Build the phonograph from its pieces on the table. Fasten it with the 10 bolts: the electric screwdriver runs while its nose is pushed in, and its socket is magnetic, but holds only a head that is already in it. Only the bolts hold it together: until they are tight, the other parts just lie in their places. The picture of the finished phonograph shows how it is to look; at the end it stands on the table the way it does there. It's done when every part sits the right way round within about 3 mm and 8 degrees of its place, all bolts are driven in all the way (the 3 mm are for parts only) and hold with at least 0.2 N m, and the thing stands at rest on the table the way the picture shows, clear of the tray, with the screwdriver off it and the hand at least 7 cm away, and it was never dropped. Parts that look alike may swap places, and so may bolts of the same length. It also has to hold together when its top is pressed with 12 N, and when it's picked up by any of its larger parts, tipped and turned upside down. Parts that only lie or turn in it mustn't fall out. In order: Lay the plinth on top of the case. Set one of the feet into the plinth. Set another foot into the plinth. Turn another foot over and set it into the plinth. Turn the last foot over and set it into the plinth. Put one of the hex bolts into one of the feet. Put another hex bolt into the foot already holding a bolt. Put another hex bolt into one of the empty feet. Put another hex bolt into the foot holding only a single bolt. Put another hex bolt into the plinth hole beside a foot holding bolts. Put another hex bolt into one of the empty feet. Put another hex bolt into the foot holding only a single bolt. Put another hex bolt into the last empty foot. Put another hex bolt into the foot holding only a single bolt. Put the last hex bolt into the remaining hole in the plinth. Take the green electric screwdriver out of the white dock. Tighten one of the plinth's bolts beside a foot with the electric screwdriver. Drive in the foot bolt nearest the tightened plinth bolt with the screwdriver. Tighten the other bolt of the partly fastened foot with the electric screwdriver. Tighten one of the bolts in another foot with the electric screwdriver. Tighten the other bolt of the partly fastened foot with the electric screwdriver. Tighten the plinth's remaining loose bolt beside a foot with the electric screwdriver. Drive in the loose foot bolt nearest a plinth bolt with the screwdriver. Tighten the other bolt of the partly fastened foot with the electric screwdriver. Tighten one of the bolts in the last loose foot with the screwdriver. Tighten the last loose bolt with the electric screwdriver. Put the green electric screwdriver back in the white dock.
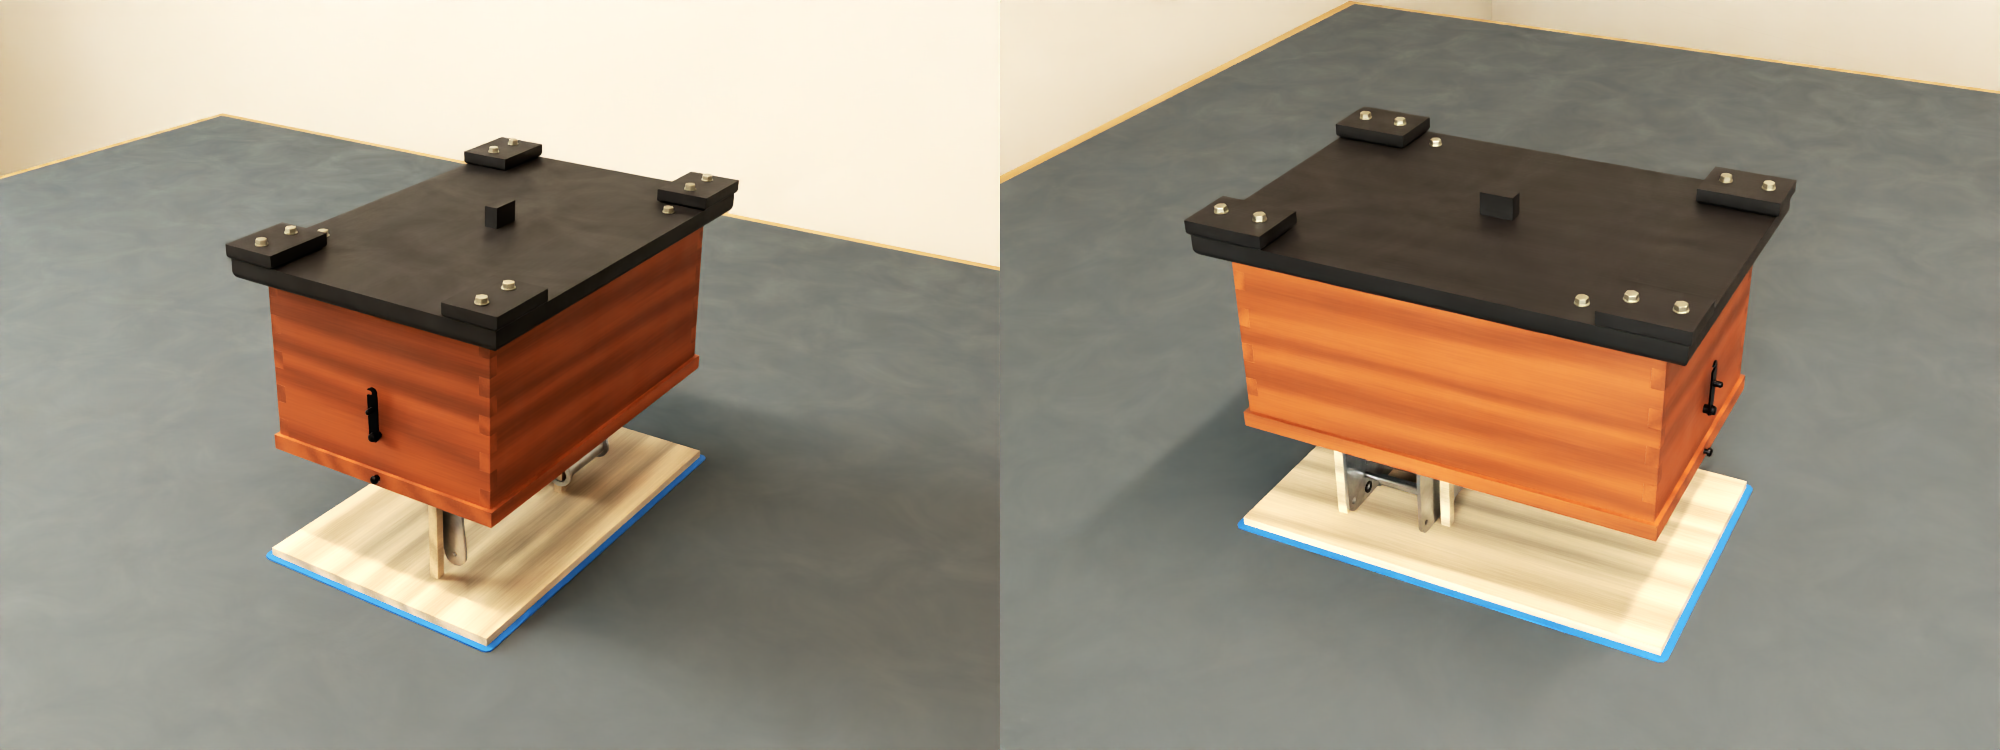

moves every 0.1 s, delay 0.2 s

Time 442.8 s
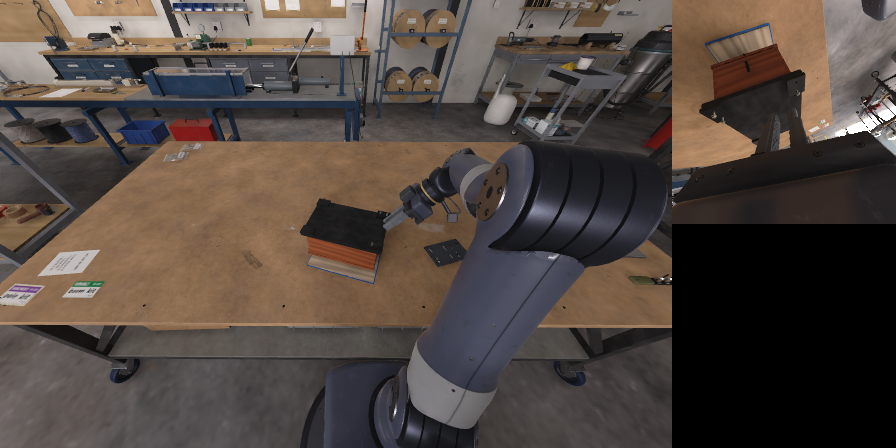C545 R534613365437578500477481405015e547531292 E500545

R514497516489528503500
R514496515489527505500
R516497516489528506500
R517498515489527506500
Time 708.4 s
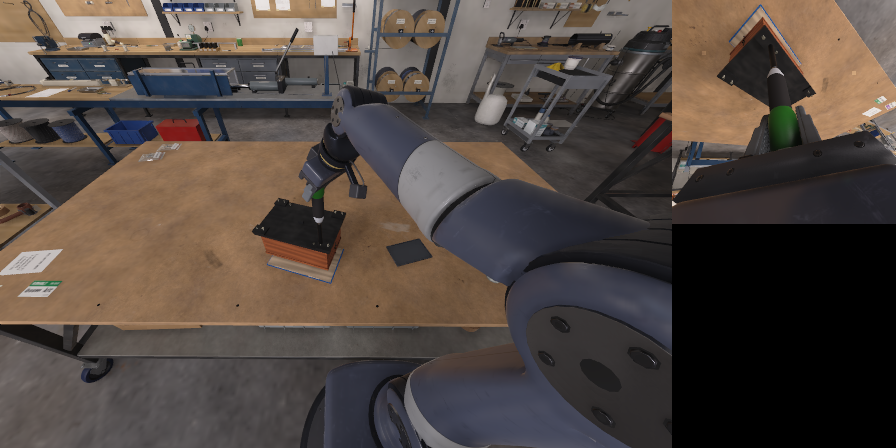C545 R490581356462587531436500423035e542526259 E500545

hold
R500505500
hold
hold
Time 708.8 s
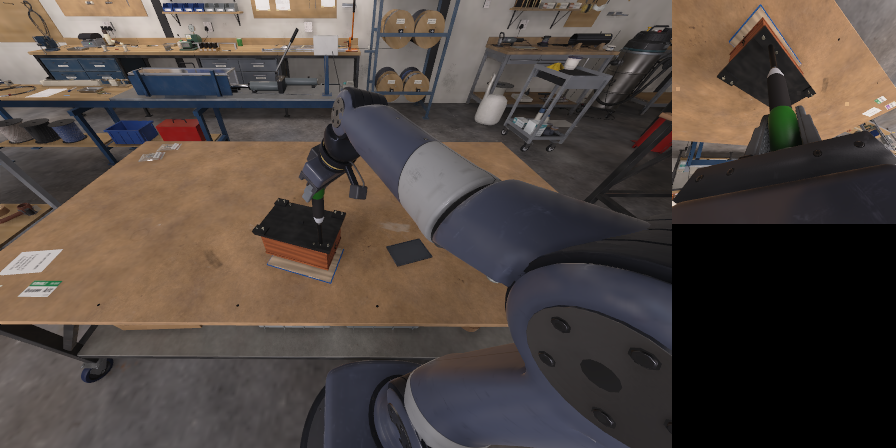C545 R490582356461587531436500423035e542526259 E500545

hold
hold
hold
hold
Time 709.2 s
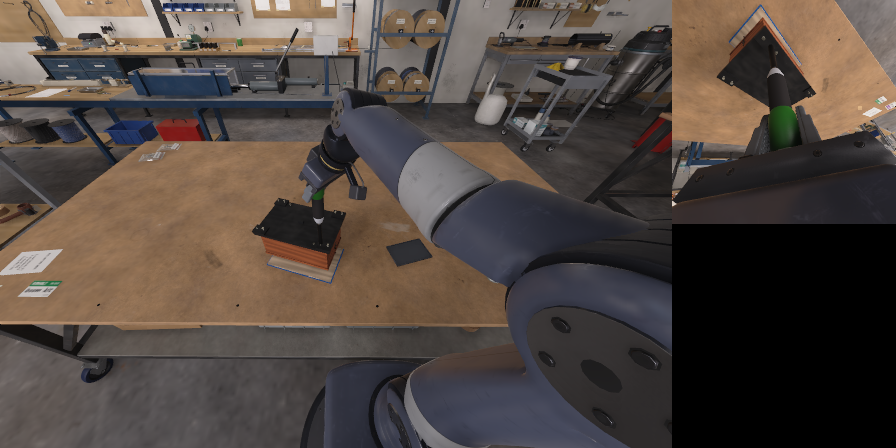C545 R490582356462587531436500423035e542526259 E500545

hold
hold
hold
hold
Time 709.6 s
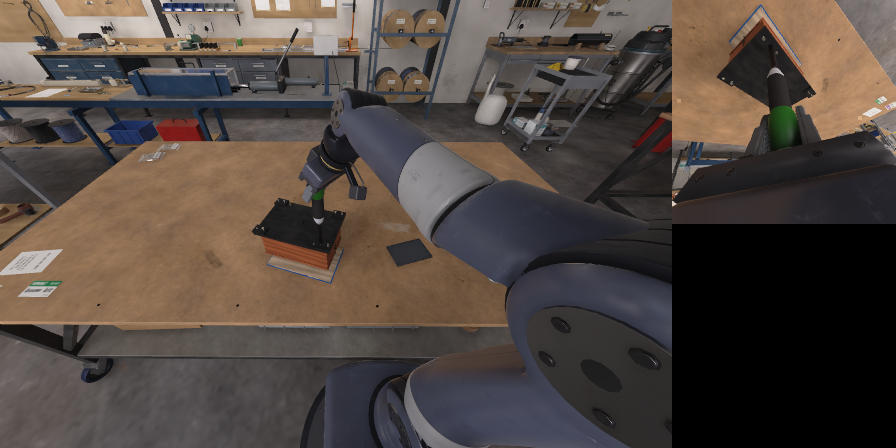C545 R490582356462587531436500423035e542526259 E500545

R501504500
R501505500
hold
hold
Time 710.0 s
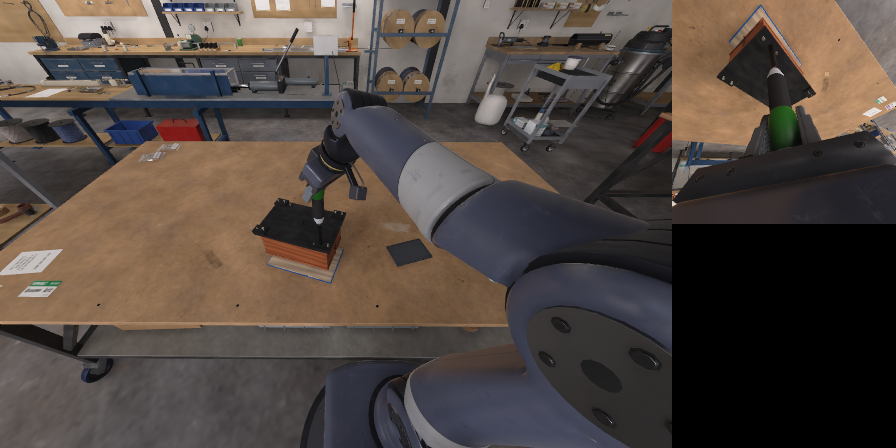C545 R490582356461587531436500423035e542526259 E500545

R500505500
hold
hold
R501505501
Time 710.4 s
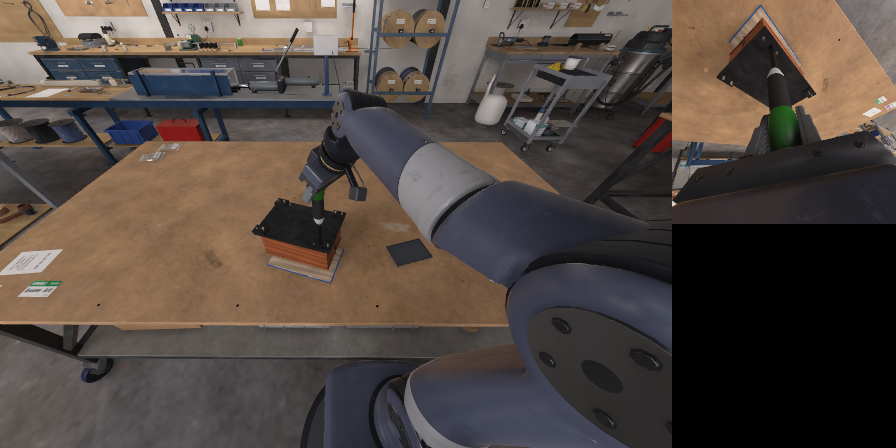C545 R490583356462587532436500423035e542526259 E500545

R501506501
hold
R500505500
hold
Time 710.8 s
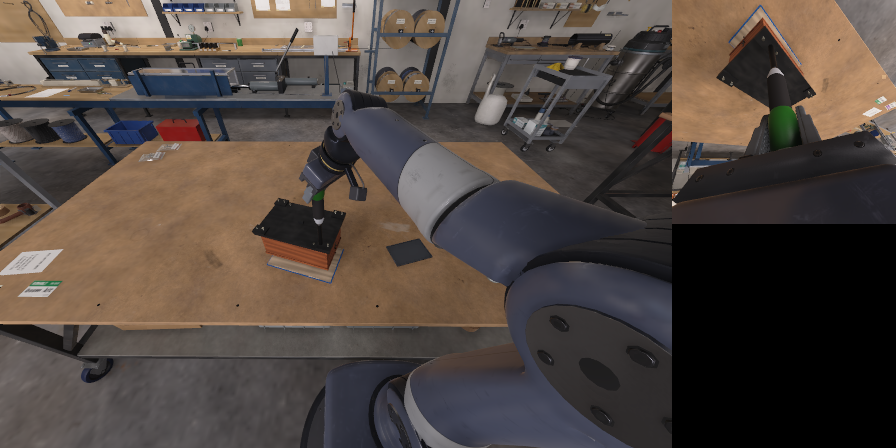C545 R490583356461587531436499423035e542526259 E500545

hold
R501506500
hold
hold
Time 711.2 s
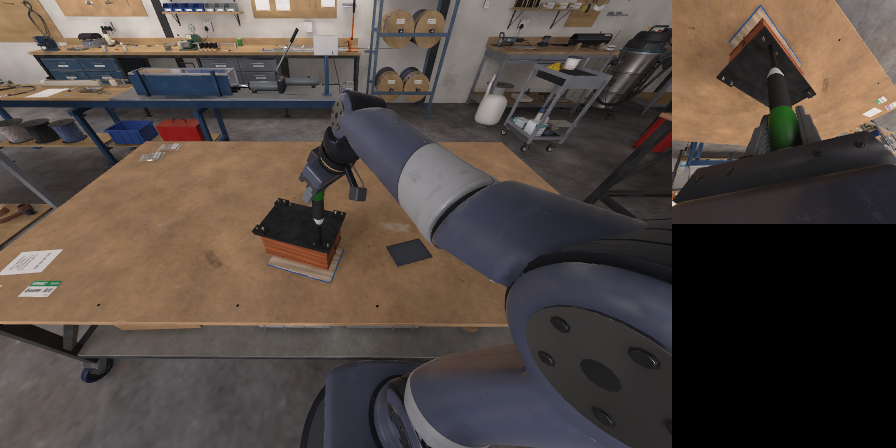C545 R490583356462587531436500423035e542526259 E500545

R500505501
hold
R500505500
hold
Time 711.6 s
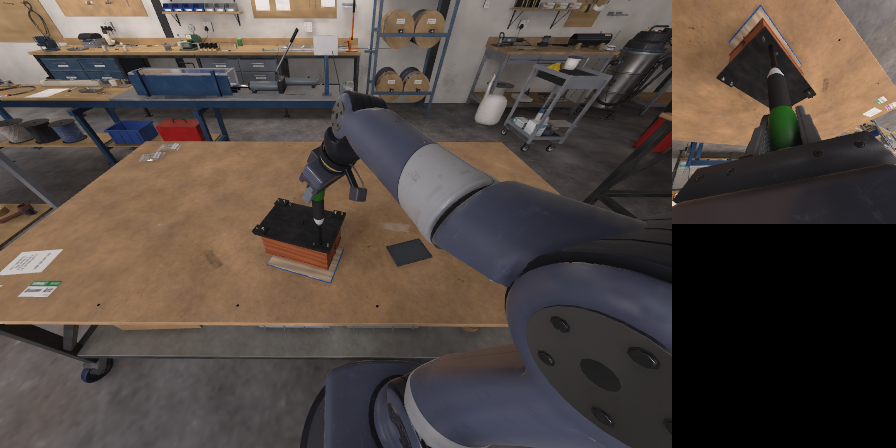C545 R490583356461587531436500423035e542526259 E500545

R501506500
hold
hold
hold
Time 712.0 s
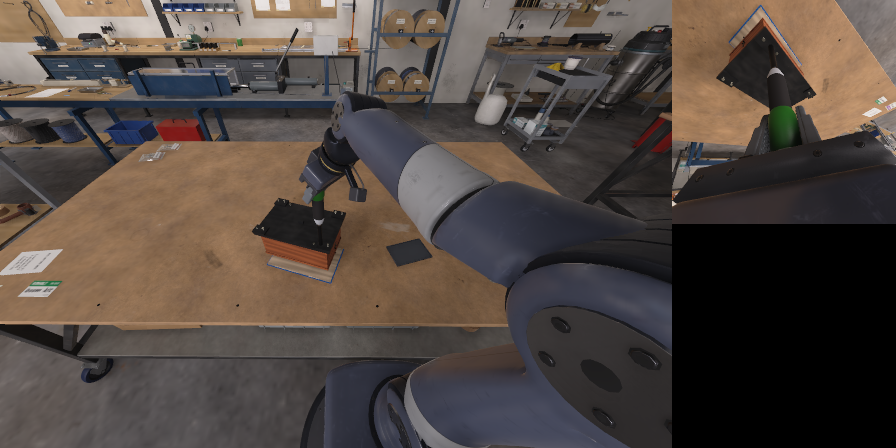C545 R490583356461587532436500423035e542526259 E500545

hold
hold
hold
hold
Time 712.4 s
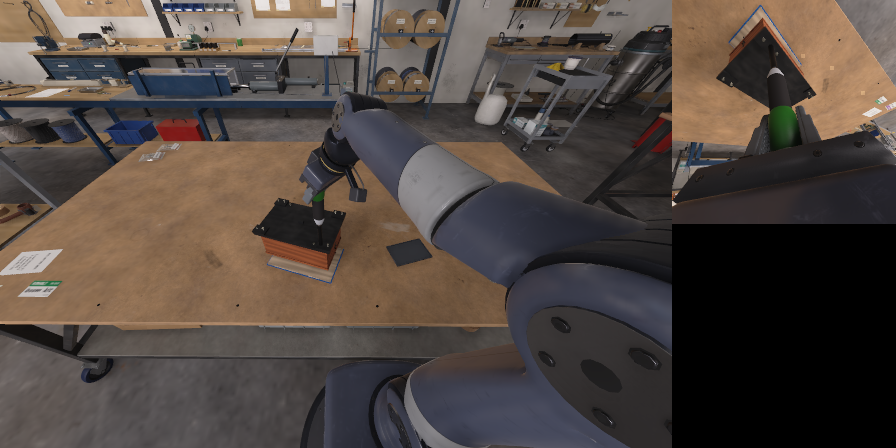C545 R490583356461587531436500423035e542526259 E500545

R500506501
hold
hold
hold
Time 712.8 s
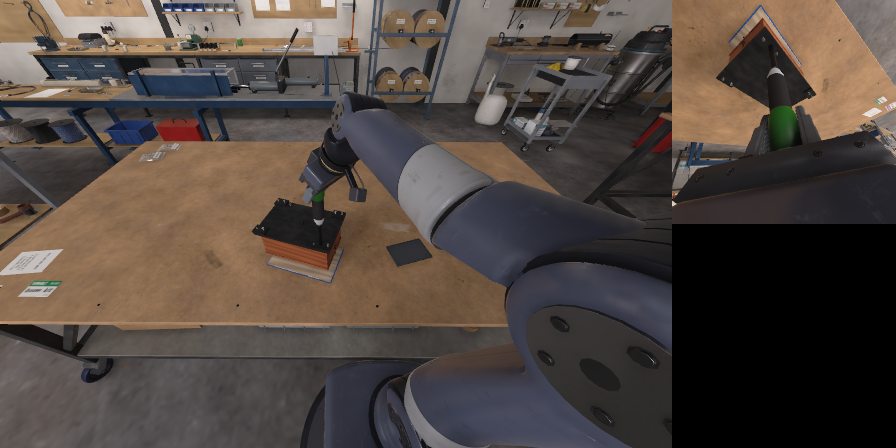C545 R490583356462587531436500423035e542526259 E500545

hold
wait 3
R501505500
hold
hold
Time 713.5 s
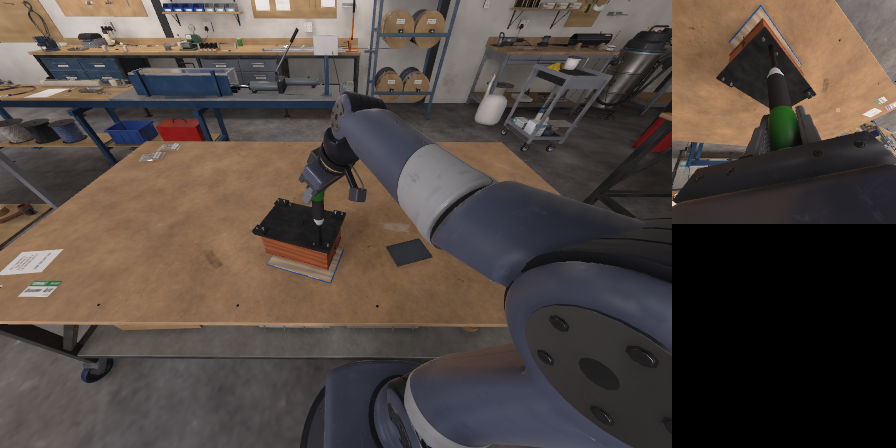C545 R490583356461587531436500423035e542526259 E500545

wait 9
R500503500
R500500500
R500495500
R501490500
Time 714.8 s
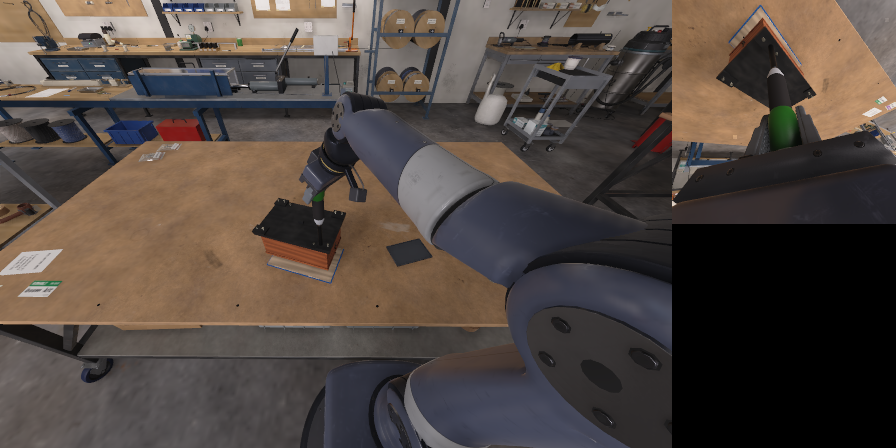C545 R490583356461587532436500423035e542526259 E500545

R502484500
R505481499
R509486497
R512491496500501500500
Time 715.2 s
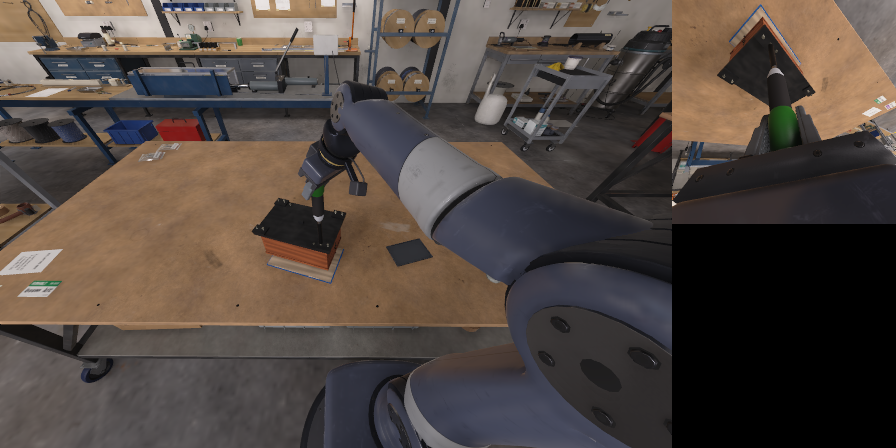C545 R490579356462587531436499423035e542526258 E500545

R511494496
R509496497
R506498499
hold
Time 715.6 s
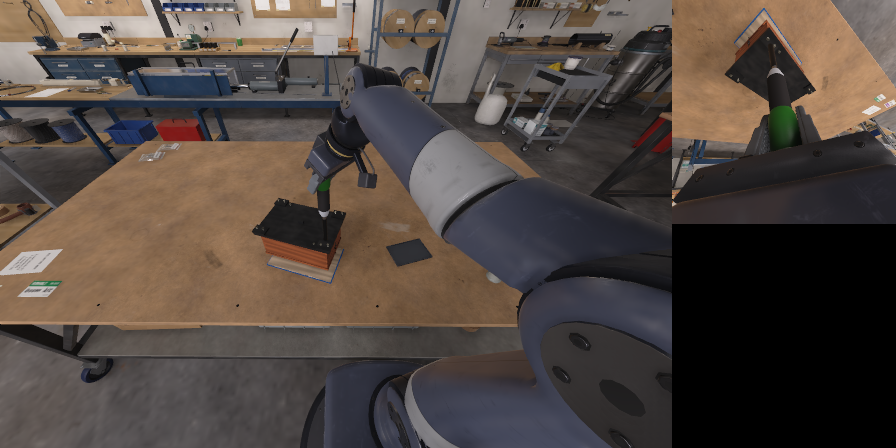C545 R494575355462587531436500424035e543526256 E500545

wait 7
R501499499
hold
hold
hold
hold
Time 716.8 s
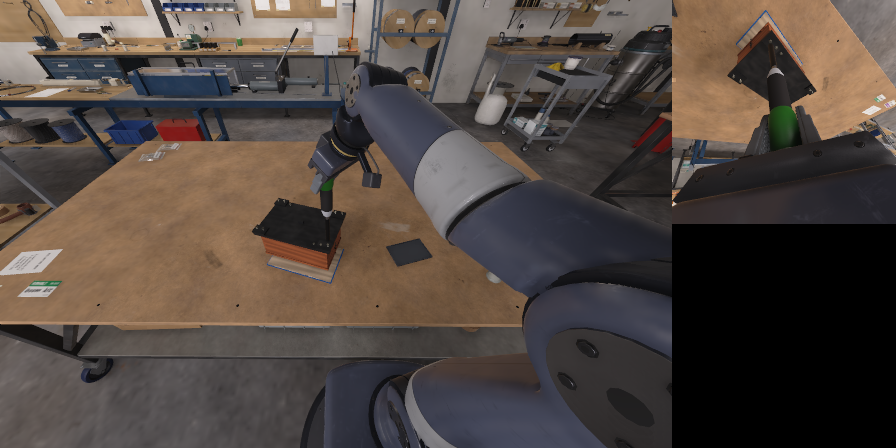C545 R495575354462587531436500424035e543526255 E500545

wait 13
R500502500
R500506500
R500509500
R500509499
R501508499
R501506499
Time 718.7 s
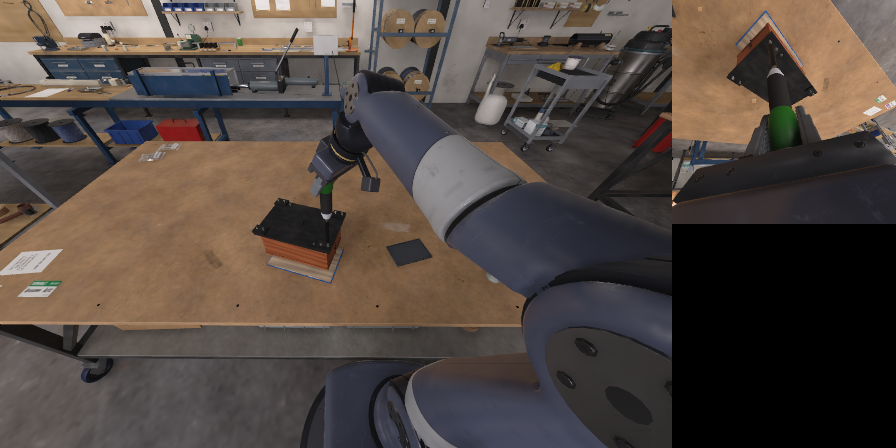C545 R495577355462587531436500424035e543526256 E500545

R501505500
R501506500
R501506500
hold
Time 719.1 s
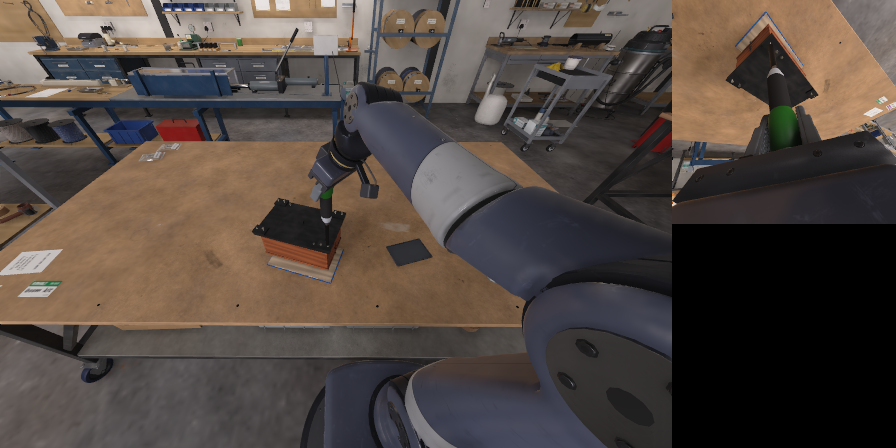C545 R495580355462587532436500424035e543526256 E500545

hold
R500505500500500501500
hold
hold
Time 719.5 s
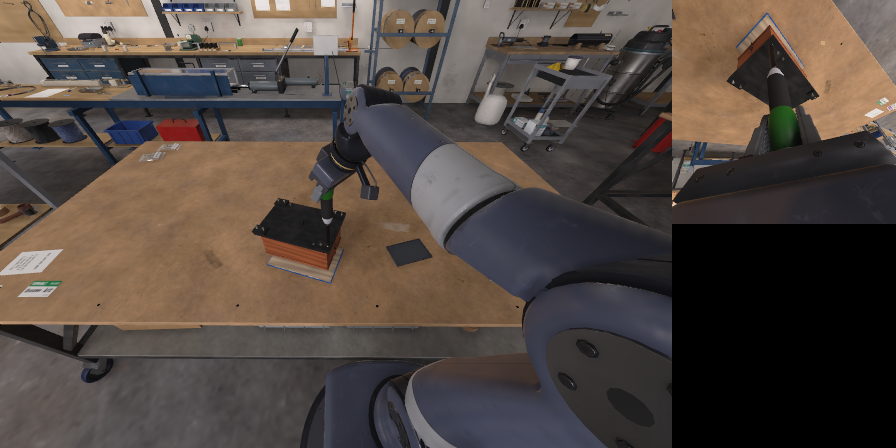C545 R495581354463587532436500424035e543526256 E500545

R500504500
hold
R500504501
R500505501
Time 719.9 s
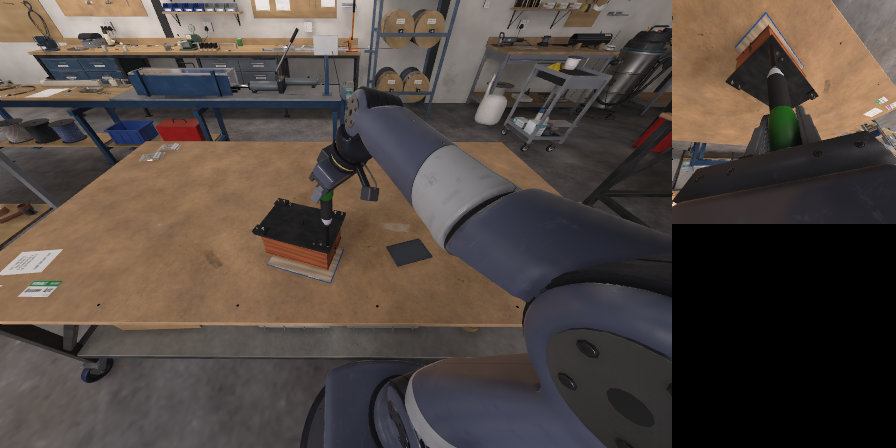C545 R495582354462587532436500424035e543526256 E500545

hold
hold
hold
hold
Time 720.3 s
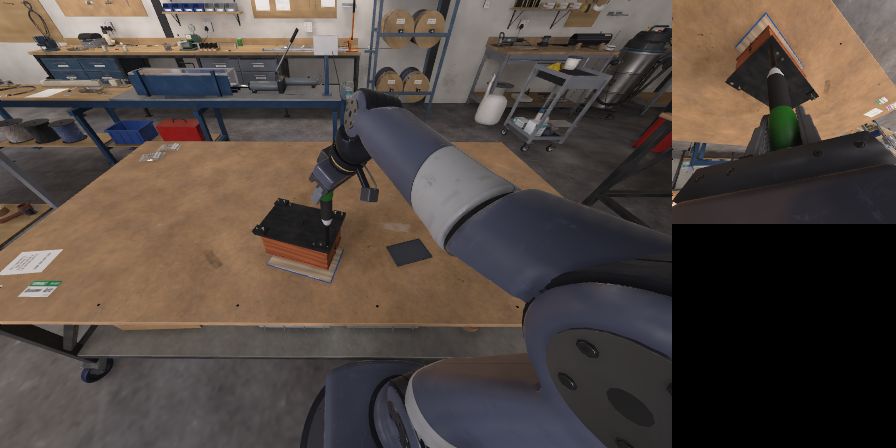C545 R495582354462587532436500424035e543526256 E500545

hold
hold
hold
hold
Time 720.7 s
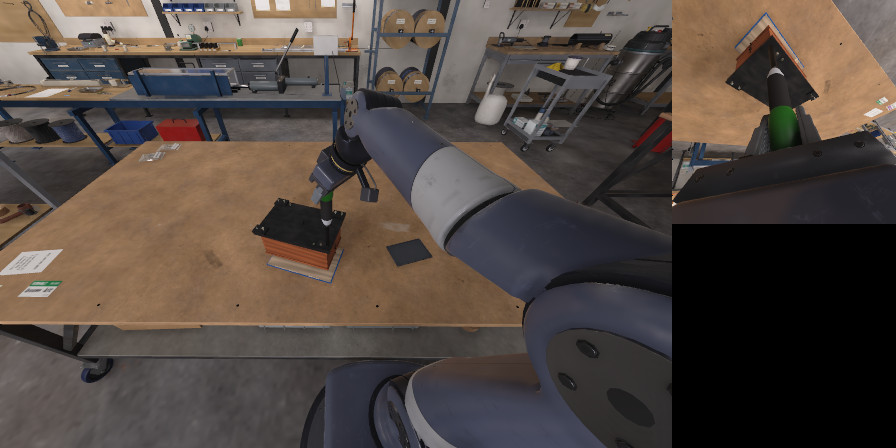C545 R495582354462587532436500424035e543526256 E500545

hold
hold
R500504501
R500505501
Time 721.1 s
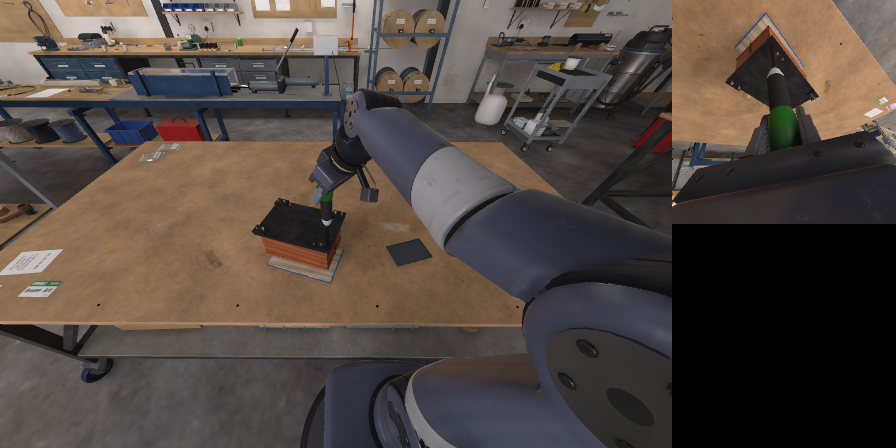C545 R495582354462587532436500424035e543526256 E500545

hold
R500505500
hold
R500505501
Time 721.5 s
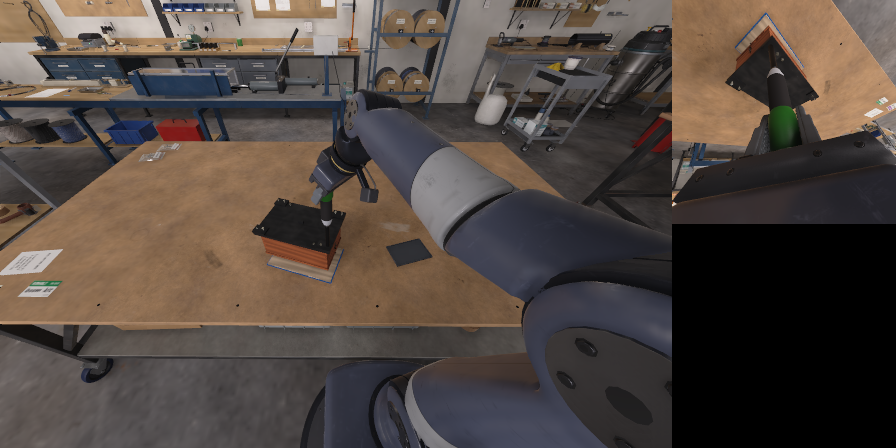C545 R495582355462587532436500424035e543526256 E500545

R500505501
hold
hold
R500505501
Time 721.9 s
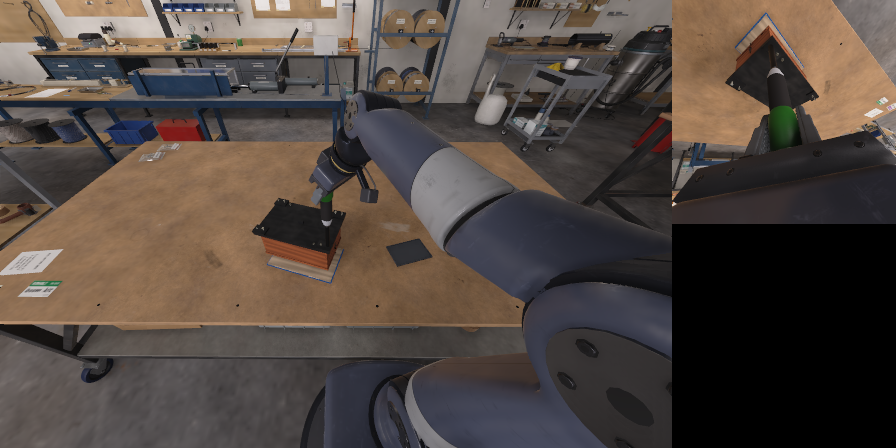C545 R495583355462587532436500424035e543526256 E500545

hold
R500506501
hold
R500505501
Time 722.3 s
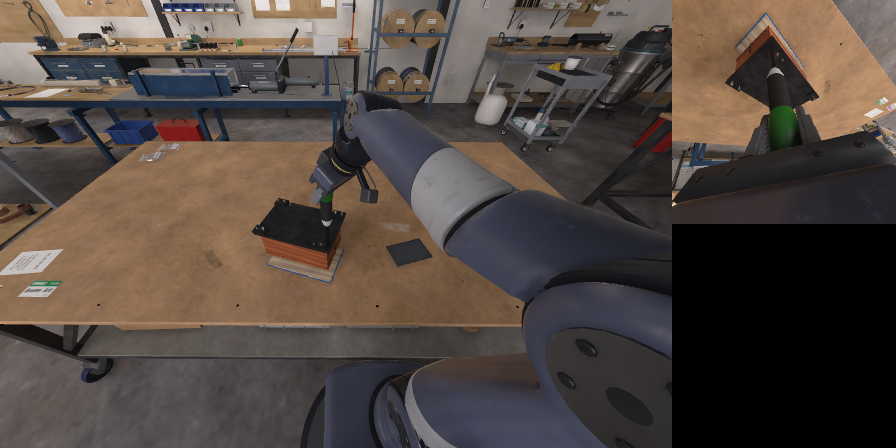C545 R495583355462587532436500424035e543526256 E500545

hold
hold
R500505500
hold
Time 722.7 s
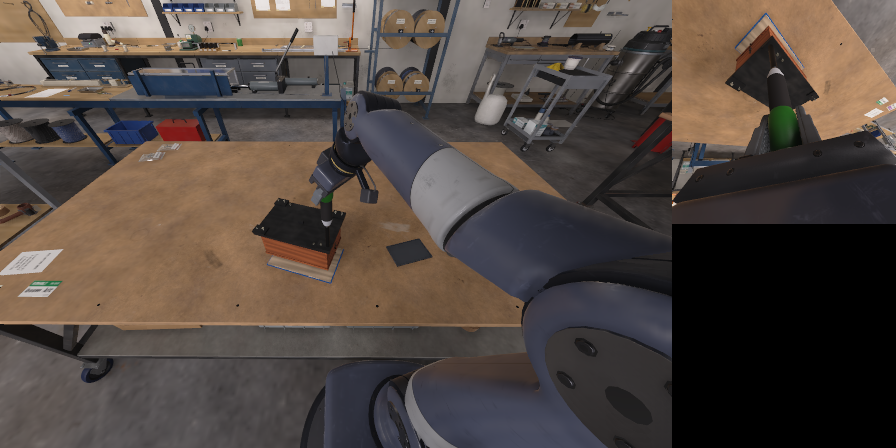C545 R495583355462587532436500424035e543526256 E500545

R500506501
hold
R500505501
hold
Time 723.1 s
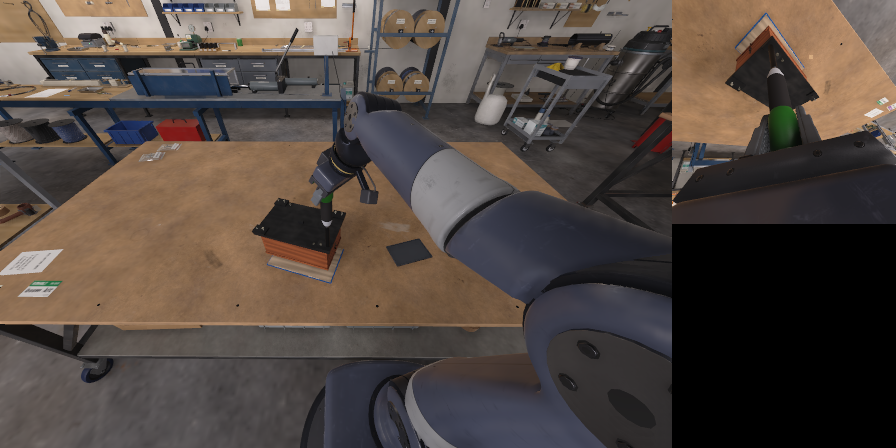C545 R495583354462587532436500424035e543526256 E500545

hold
R500506501
hold
hold
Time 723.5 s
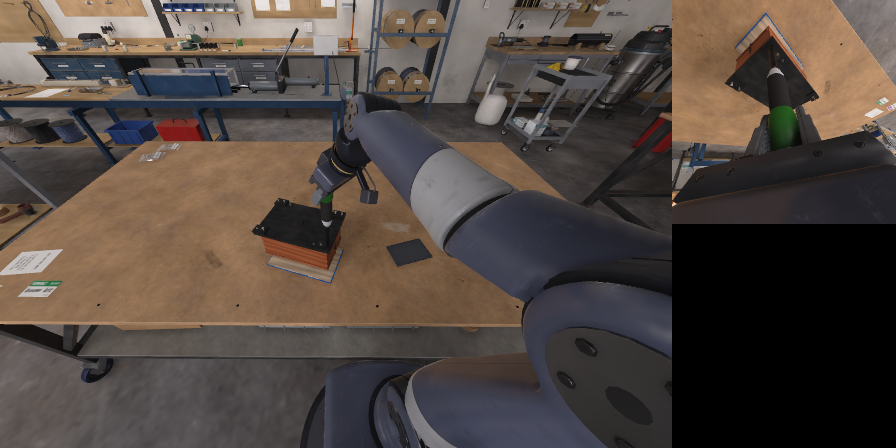C545 R495583355462587532436500424035e543526256 E500545

hold
hold
hold
hold
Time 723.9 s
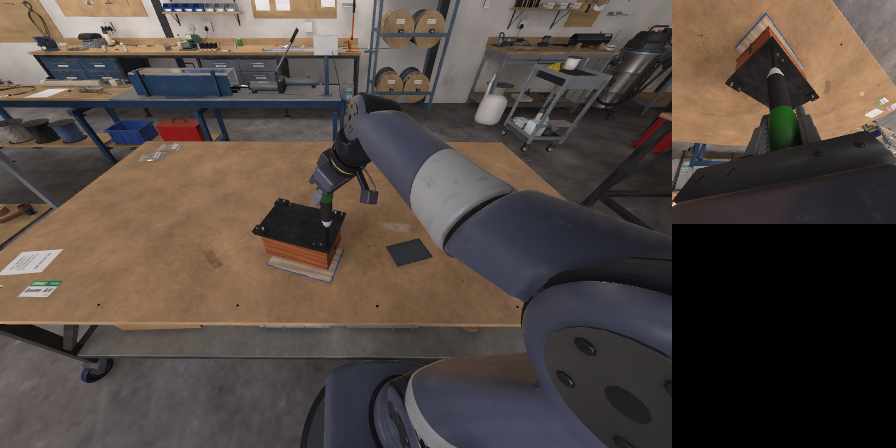C545 R495583355462587532436500424035e543526256 E500545

hold
hold
hold
hold
